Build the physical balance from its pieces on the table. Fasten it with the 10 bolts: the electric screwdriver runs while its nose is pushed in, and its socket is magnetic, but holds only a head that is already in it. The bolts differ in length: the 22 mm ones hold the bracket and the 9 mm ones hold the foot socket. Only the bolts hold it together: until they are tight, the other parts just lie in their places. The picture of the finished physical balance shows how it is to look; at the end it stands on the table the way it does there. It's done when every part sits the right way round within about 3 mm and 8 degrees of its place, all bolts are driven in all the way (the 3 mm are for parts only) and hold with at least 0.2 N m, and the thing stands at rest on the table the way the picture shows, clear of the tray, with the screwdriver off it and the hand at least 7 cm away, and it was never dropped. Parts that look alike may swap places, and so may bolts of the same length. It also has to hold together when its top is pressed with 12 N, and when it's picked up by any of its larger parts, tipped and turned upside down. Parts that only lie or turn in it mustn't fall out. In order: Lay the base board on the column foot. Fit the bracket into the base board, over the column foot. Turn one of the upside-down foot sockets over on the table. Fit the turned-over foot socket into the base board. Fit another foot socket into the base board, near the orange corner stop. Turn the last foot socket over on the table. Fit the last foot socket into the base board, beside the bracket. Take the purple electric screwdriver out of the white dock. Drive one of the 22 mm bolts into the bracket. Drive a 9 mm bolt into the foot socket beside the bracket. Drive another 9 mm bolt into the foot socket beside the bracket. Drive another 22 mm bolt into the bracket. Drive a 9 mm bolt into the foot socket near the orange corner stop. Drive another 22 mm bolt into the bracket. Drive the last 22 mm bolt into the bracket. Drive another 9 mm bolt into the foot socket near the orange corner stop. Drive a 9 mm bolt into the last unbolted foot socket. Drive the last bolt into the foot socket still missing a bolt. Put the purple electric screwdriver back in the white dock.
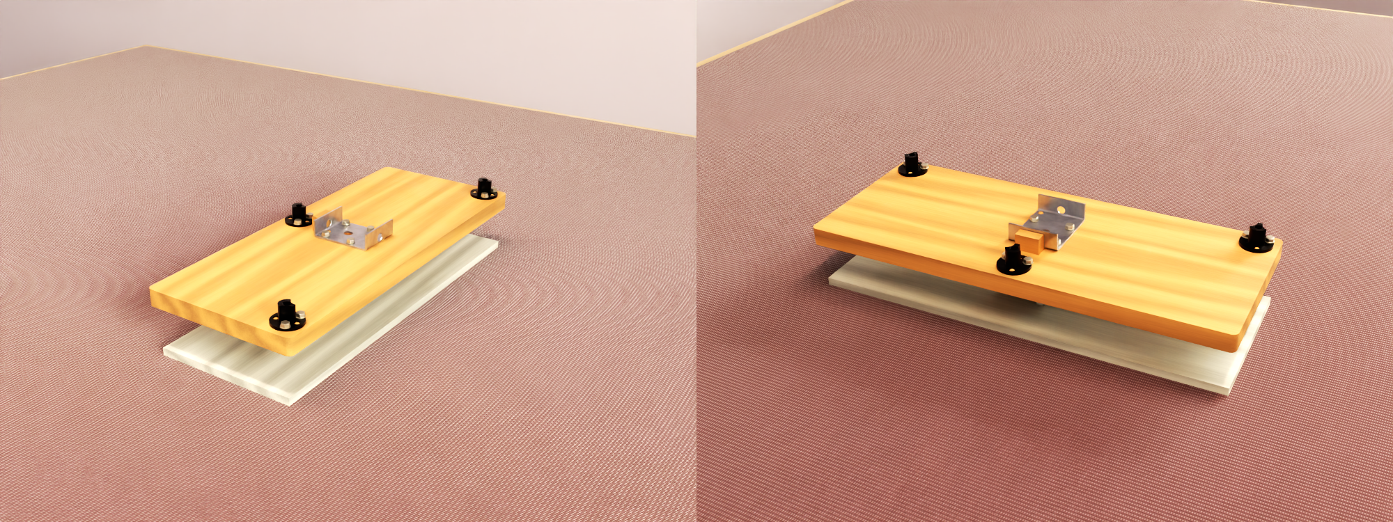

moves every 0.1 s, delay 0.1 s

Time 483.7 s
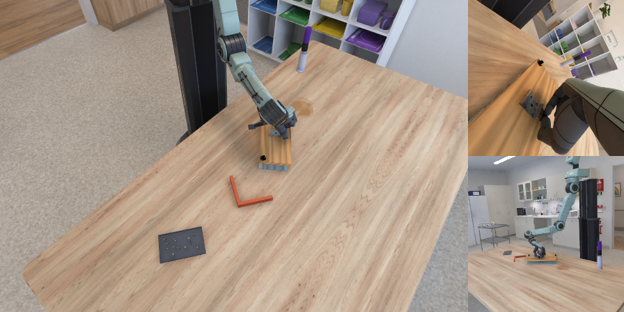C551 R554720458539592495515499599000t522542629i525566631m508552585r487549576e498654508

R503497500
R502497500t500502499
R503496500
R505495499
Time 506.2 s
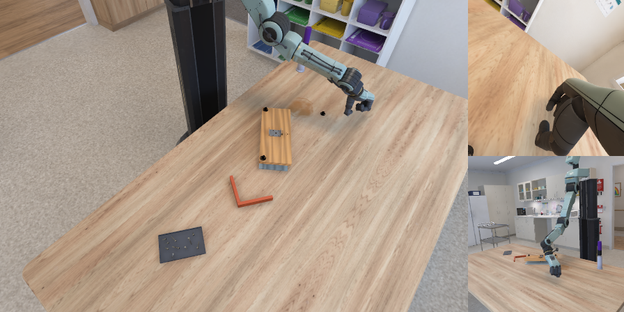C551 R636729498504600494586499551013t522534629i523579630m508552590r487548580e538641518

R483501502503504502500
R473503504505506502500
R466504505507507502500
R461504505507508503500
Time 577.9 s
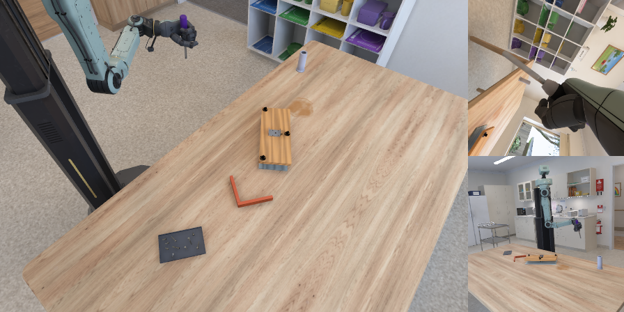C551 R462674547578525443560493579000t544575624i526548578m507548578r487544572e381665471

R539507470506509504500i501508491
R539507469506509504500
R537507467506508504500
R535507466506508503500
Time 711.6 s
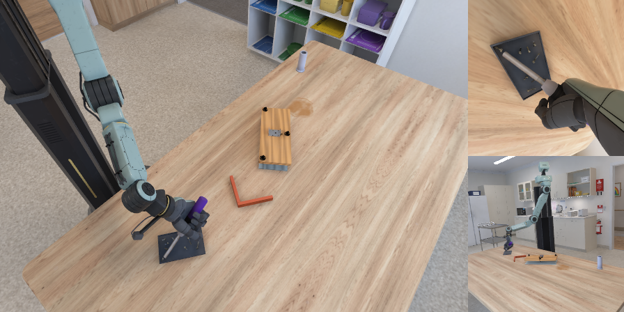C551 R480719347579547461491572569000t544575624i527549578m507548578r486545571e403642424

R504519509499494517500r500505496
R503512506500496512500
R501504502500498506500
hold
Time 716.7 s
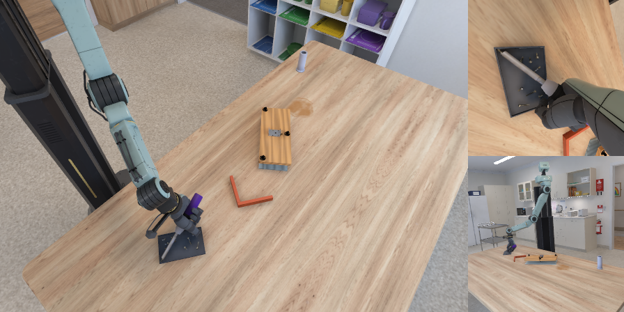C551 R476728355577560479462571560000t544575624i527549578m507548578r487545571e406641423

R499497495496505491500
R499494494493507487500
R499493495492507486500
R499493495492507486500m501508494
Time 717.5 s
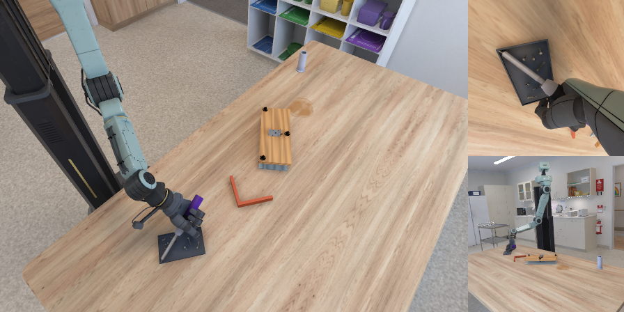C551 R476721350584527453498588547000t544575624i527549578m508548578r487545571e394650440

R497492496492507486500
R496492497492507485500
R495492497492508485500r500504495
R495492497492508486500
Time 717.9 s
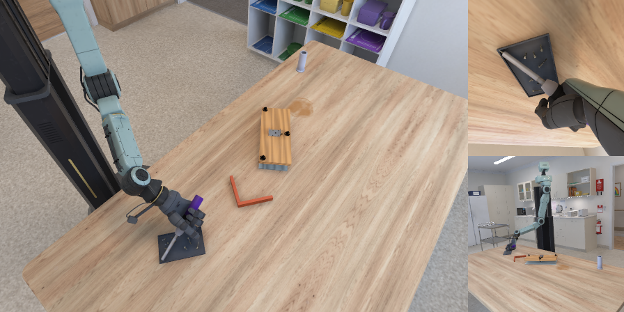C551 R475717348581503442521592534000t544575624i527549578m507548578r486545571e390652447

R495492498492507486500
R494493498492507487500m499508494
R494494498493507488500
R495495498494506489500
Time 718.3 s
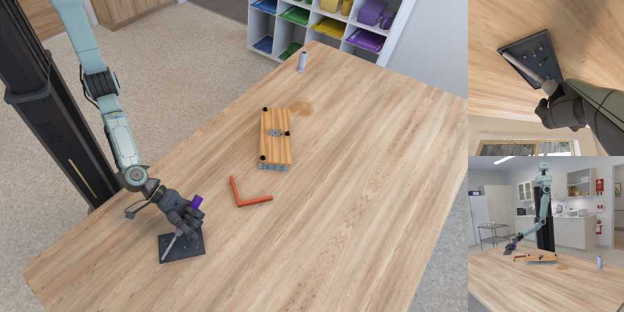C551 R473712347572481434541589519000t544575624i527549578m507548578r487545570e389653450

R495496497r500504496
R495496497499501498500
hold
R499499500
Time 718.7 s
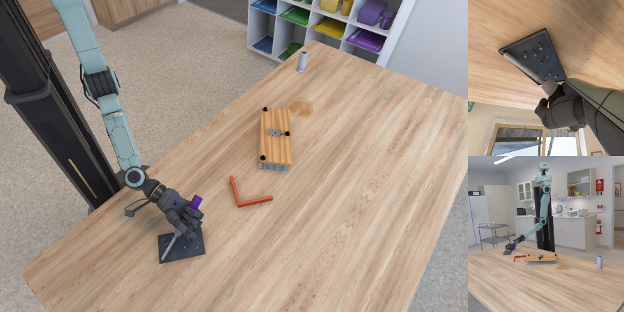C551 R472710346567473431549586514000t544575624i527549578m507548578r487545570e389653451

R501500502502497504500m500508494
R503501504504495508500
R504503503506494510500
R505505503508493512500
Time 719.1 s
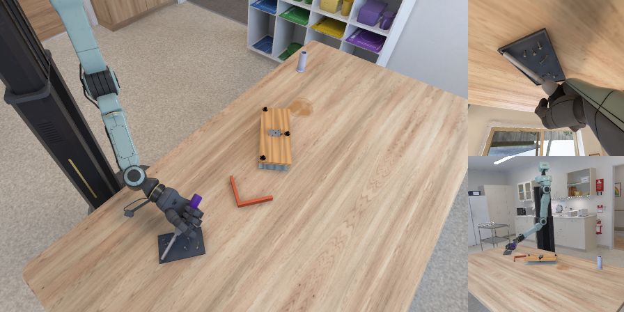C551 R473711348572480434543588519000t544575624i527549578m507548578r487545570e388653451

R505505502509492513500
R505506502509492513500
R504507502509492514500
R504507503509492514500
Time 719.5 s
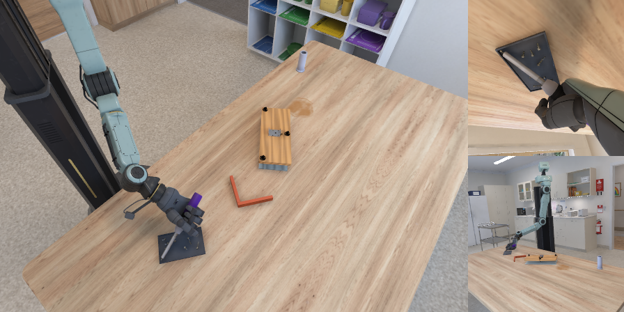C551 R475715349581502442522591534000t544575624i527549578m507548578r487545570e390652447

R504507504509492514500
R504506504509492514500
R503506505510492514500
R502506505510492514500
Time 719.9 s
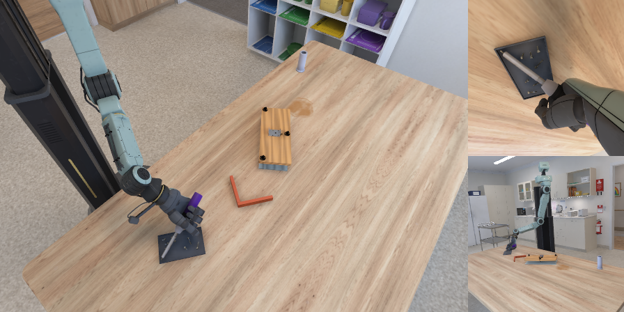C551 R476719352585526454499588547000t544575624i527549578m507548578r487545570e394650440

R502505505509492514500
R502505505509491514500
R501505506510491514500r500505497
R500505506510492514500
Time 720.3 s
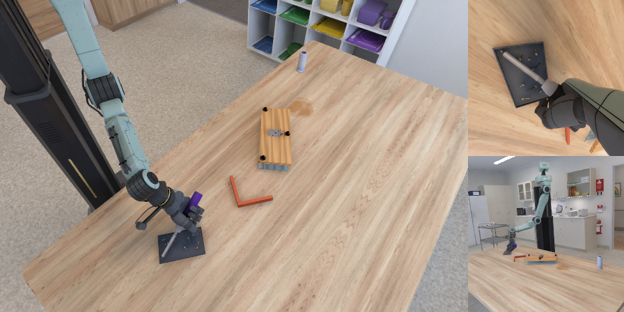C551 R476723355582548469476579556000t544575624i527549578m507548578r487545570e401645430

R500503505507494511500
R501501503504497506500r499504496
hold
hold
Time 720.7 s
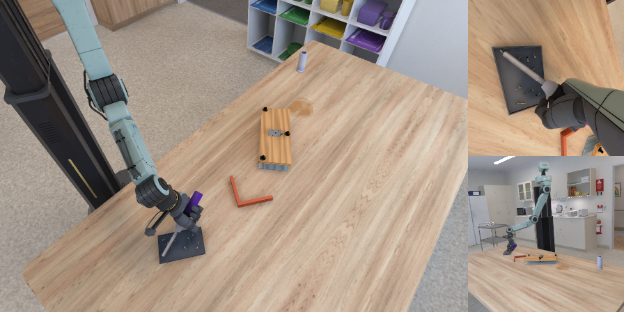C551 R476726357577560479463570560000t544575624i527549578m507548578r487545571e405642425

hold
hold
hold
hold
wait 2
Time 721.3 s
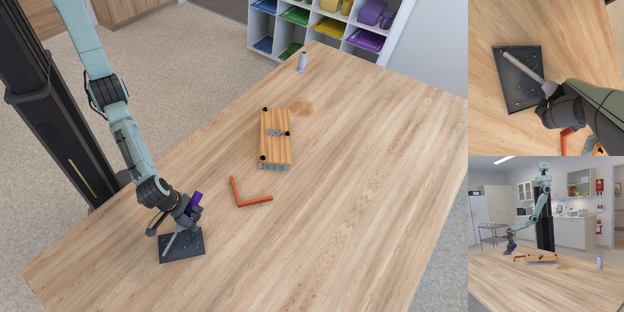C551 R476725357577560479463570561000t544575624i527549578m507548578r486545571e405642425

hold
hold
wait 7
Rr500504496
hold
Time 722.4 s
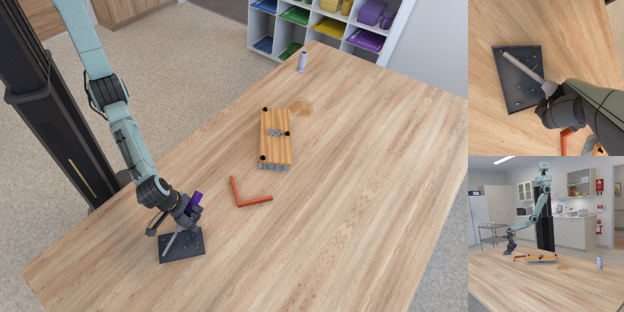C551 R476725357577560479463570561000t544575624i527549578m507548578r487545571e405642425

hold
hold
hold
hold
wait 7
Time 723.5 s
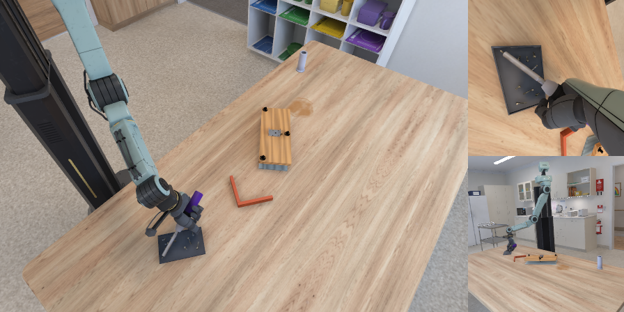C551 R476725357577560479463570561000t544575624i527549578m507548578r487545571e405642425

hold
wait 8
R500499502499499501500
R502498513496494502500
R503497525492489504500
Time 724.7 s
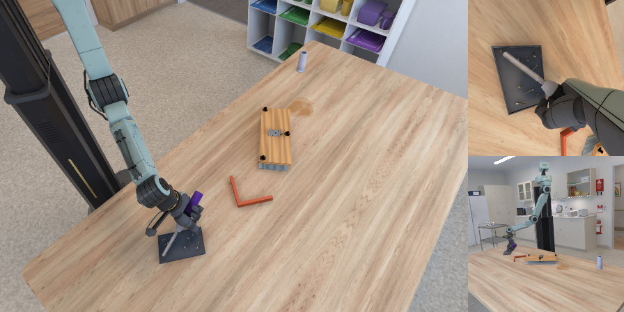C551 R476725358578560479461571559000t544575624i527549578m507548578r487545571e404644428

R504497531490487505500
R503498532490486505500
R501499531490485505500
R500499530490485505500
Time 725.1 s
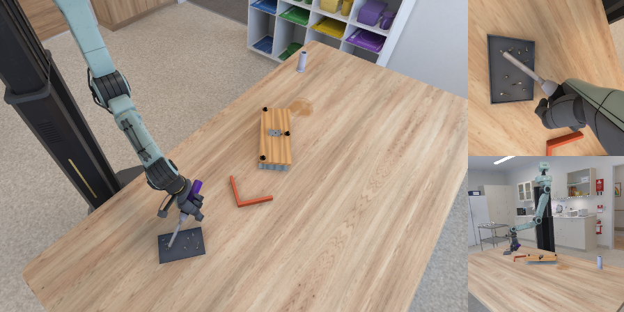C551 R477725371577562486446575538000t544575624i527549578m507548578r487545571e401649441

R499499529490485505500
R499499527490485505500
R498500526491485505500
R497500525491485505500
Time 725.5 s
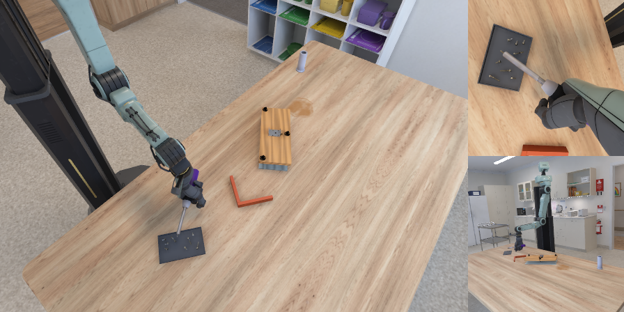C551 R477725384575566494435575512000t544575624i527549578m507548578r487545571e396653452

R496500522491485505500
R495500520491485505500
R494500519491485505500
R494501518491484506500
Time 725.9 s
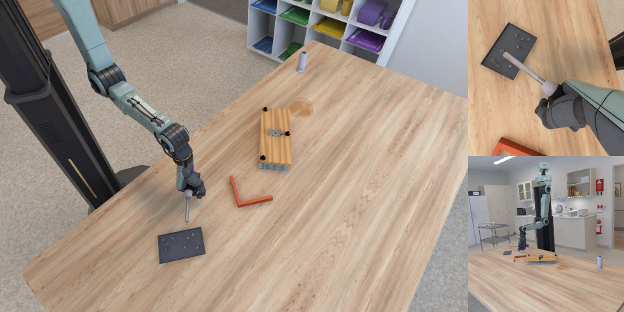C551 R474725394570571501430570486000t544575624i527549578m507548578r487545571e390654460

R493502516491484506500m501508494
R493502514491485506500
R493502512491485506500
R494501510491485505500
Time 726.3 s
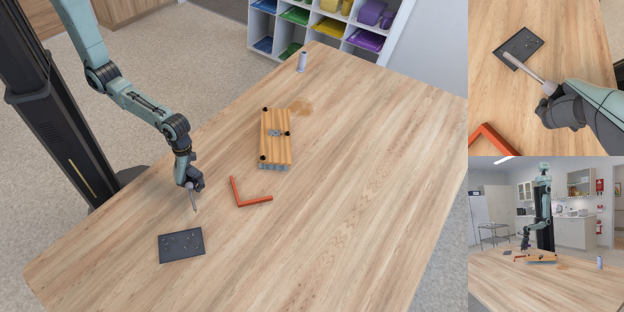C551 R471727401563577507431560459000t544575624i527549578m508548578r487545571e385655465

R493501509491485506500
R494501506491485506500m499508495
R494503505492485506500
R494503504491485506500
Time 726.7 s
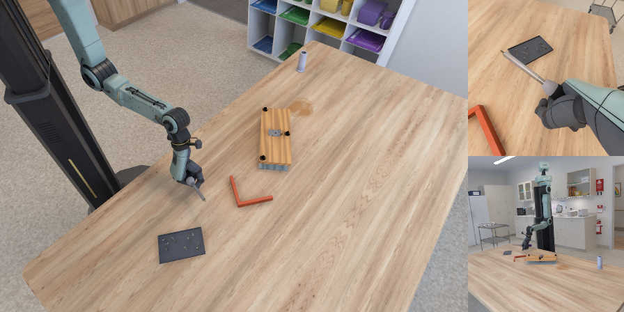C551 R468728405554583510439547436000t544575624i527549578m507548578r487545571e380655468

R495503503491485506500r499504496
R496502501491485507500
R497502500491485507500m500508494
R497502499491485506500
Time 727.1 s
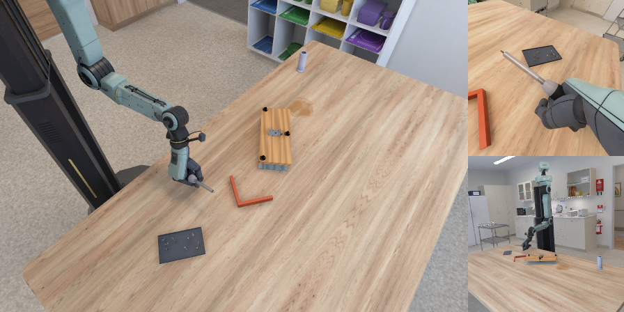C551 R466730405544589510453532418000t544575624i527549578m507548578r486545571e378655470

R498501498491485506500
R499500497491485507500
R501499496491486507500
R502499495491486507500
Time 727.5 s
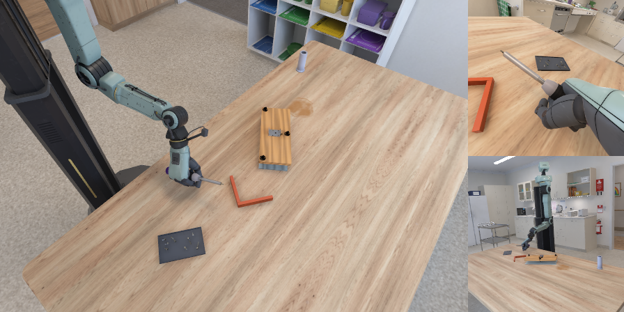C551 R464731404532594507472517406000t544575624i527549578m507548578r486545570e376655470

R503497494491485507500r500505496
R505495493490485507500
R507494493490486507500
R508494494491486507500
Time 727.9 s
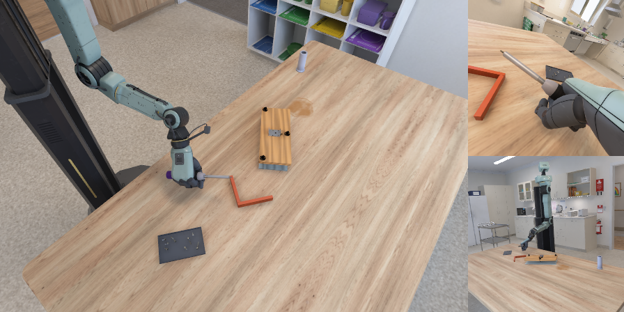C551 R466730401521598499493501400000t544575624i527549578m507548578r487545570e377655470

R509493494491486507500
R510492494490486507500
R511491494490486507500
R513490494490486507500
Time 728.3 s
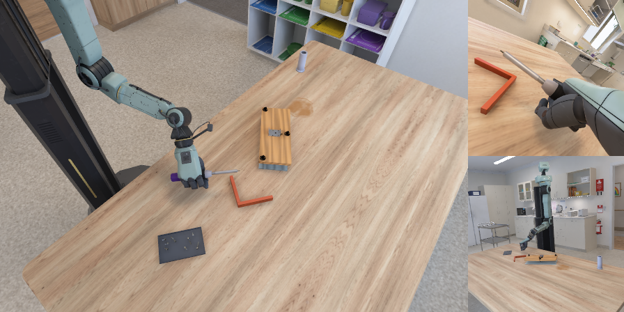C551 R470727398512599489516487402000t544575624i527549578m507548578r487545570e378655469

R515488494490486507500
R516487495490486507500
R517486496490487507500
R518485496490487507500
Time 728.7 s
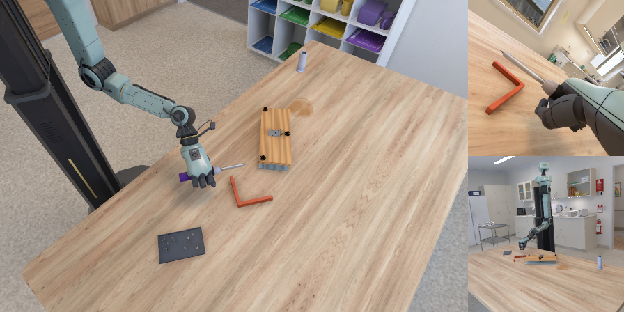C551 R476722395504597475538476411000t544575624i527549578m507548578r487545570e381655468

R520485498490486507500i500507492
R522485499489487507500
R523484500489487507500
R524484502489487507500
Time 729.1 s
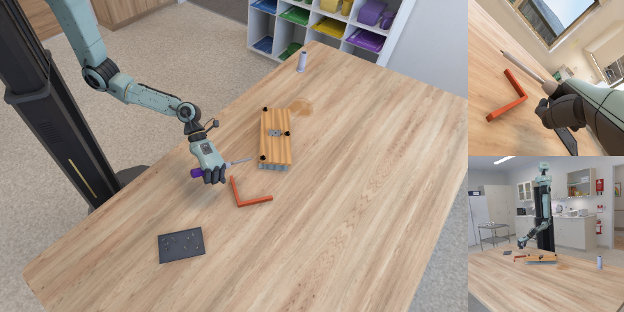C551 R485716393500592460559468426000t544575624i527549578m507548578r487545570e385655466

R524484503489487507500
R524484503489488507500r499504497
R526482504489488507500
R528482506489487507500
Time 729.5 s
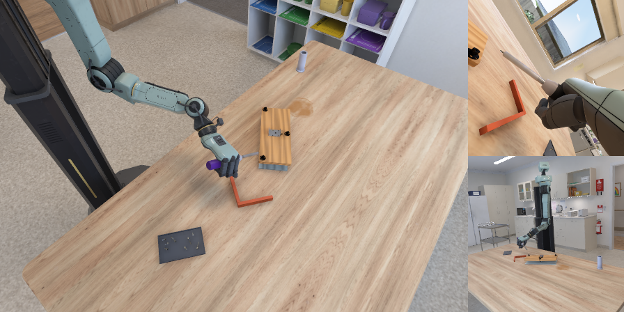C551 R496708393499583444575464445000t544575624i527549578m507548578r486545571e391654465

R528483509489487507500
R529483512488488507500i501507493
R529483514488488507500
R530482515488488506500
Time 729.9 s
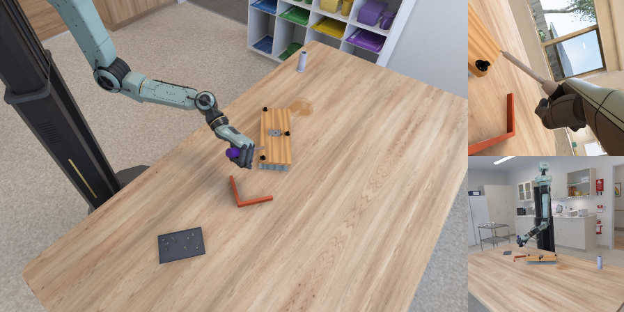C551 R509701397502571430588465467000t544575624i527549578m507548578r486545571e397654464

R529482516488489506500r500504496
R530482518488489507500
R530484520488488507500
R530484522487488506500
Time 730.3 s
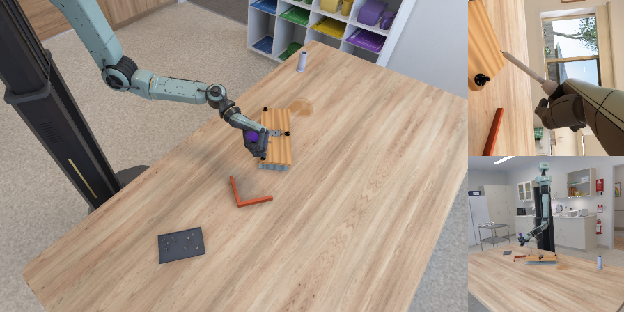C551 R523692404508556418595471490000t544575624i527549578m507548578r487545571e404652465

R529485525487489506500
R530486527487489506500
R530487527487489505500
R529488527487489505500
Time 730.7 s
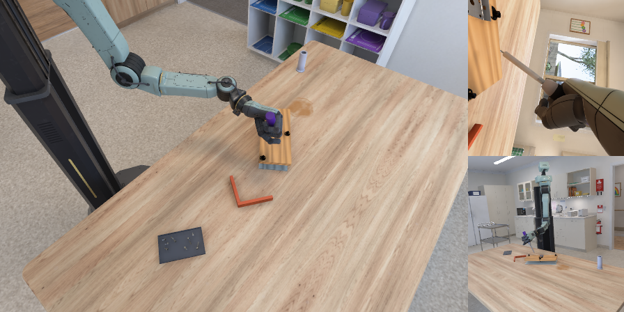C551 R536685415519539410597481512000t544575624i527549578m507548578r487545571e412650466

R529487529487489505500
R528488530487490505500
R525493530487491505500
R522499530488491505500
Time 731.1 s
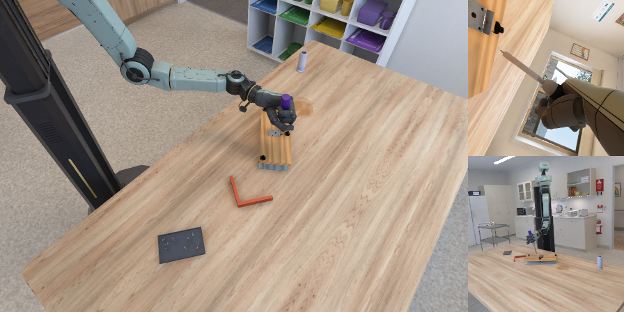C551 R550679428530520407595493530000t544575624i527549578m507548578r487545571e420647469

R519503526490492504500
R515505520493494502500
R509509511497496501500
R503512502
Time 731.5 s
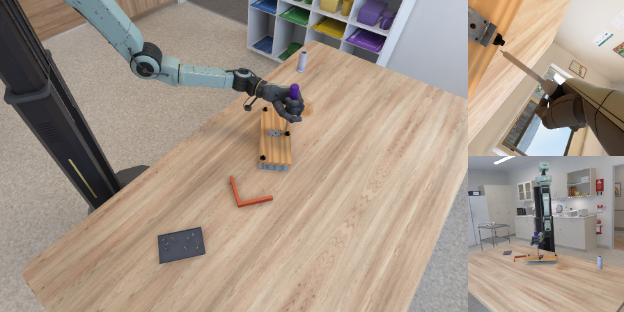C551 R557681438539507408592503539000t544575624i527549578m507548578r487545571e426644472

R500508499
hold
Ri501507492r500504497
hold
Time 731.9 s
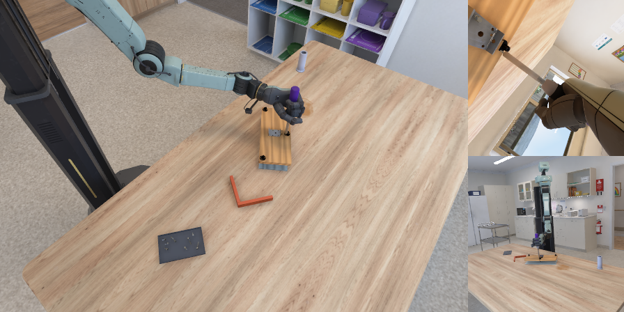C551 R558683438540508409592503540000t544575624i527549578m507548578r487545571e427644472

hold
hold
hold
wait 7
Rm499509495
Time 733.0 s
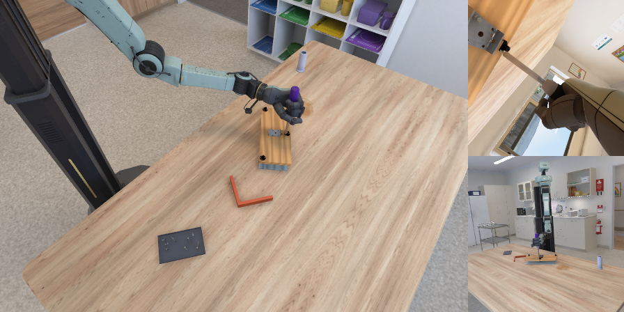C551 R558683438540508409592503540000t544575624i527549578m507548578r487545571e427644472

hold
hold
hold
hold
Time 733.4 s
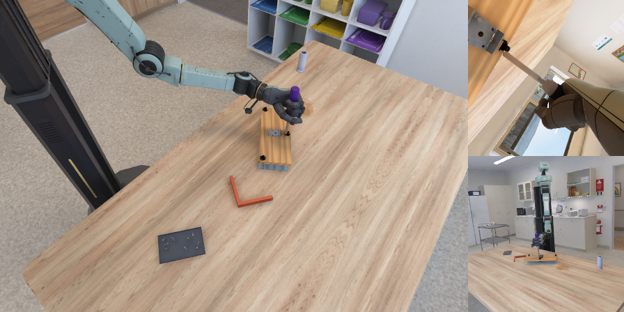C551 R558683438540508409592503540000t544575624i527549578m507548578r487545571e427644472

Rm500508494
hold
hold
hold
Rr499503496
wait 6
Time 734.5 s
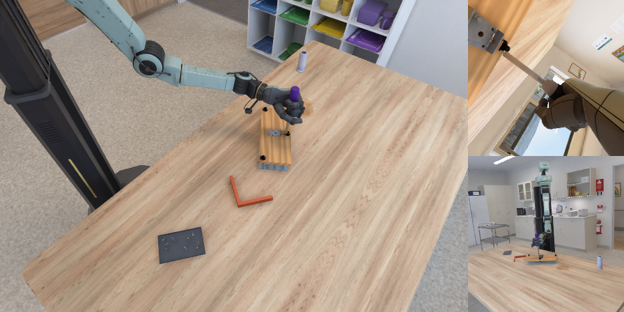C551 R558683438540508409592503540000t544575624i527549578m507548578r486545570e427644472

Rm500508494
Ri501507493
hold
Rr500504497
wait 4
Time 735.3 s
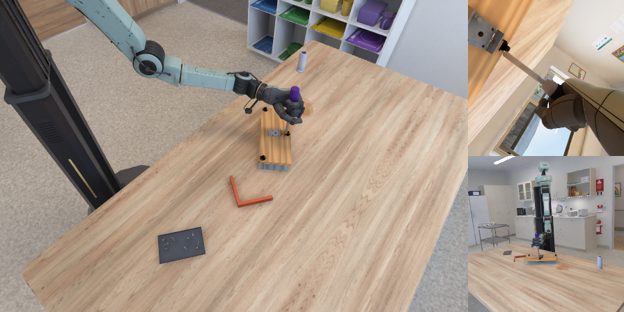C551 R558683438540508409592503540000t544575624i527549578m507548577r487545571e427644472

Rm500509495
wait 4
Rm500508494
hold
hold
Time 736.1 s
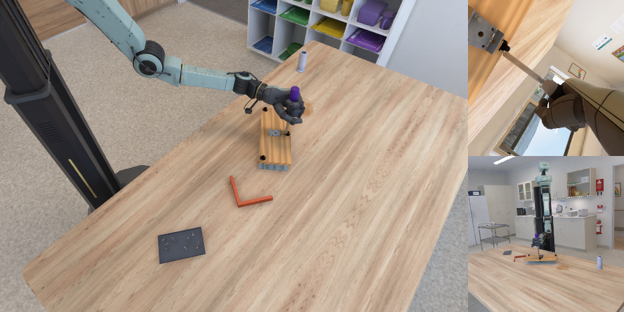C551 R558683438540508409592503540000t544575624i527549578m507548578r487545571e427644472

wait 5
R501500499
R502501499i500507492
R502501500
hold
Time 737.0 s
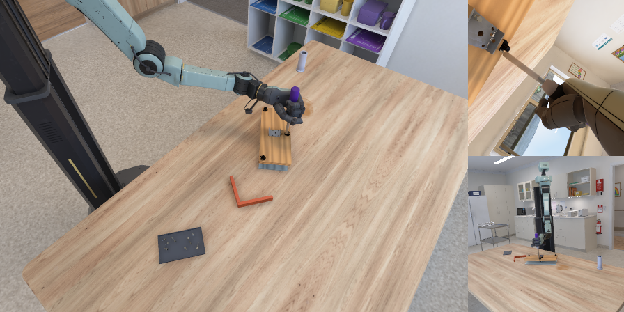C551 R558684438540508409592503540000t544575624i527549578m507548578r487545571e428643472

hold
R500499500
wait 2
R500502500e500504500
R500505500e500507500
